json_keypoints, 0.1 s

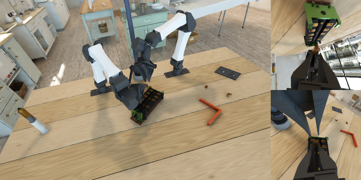R 275 -26 161, -38 73 -57, 65 65 40, 13. L 244 4 164, 71 -36 -60, 65 65 39, 23. Camera 820 -148 682, -70 9 -70, 23 97 -11
{"right": {"points": [320.6, -113.5, 229.8, 264.7, -36.5, 154.8, 286.2, -15.2, 167.9]}, "left": {"points": [158.6, 46.5, 236.3, 258.2, 17.8, 172.1, 230.3, -10.1, 155.5]}}

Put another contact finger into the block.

{"right": {"points": [320.6, -113.5, 229.8, 265.2, -36.1, 155.1, 285.8, -15.7, 167.6]}, "left": {"points": [166.8, 43.0, 229.6, 266.5, 14.4, 165.5, 238.5, -13.6, 148.9]}}
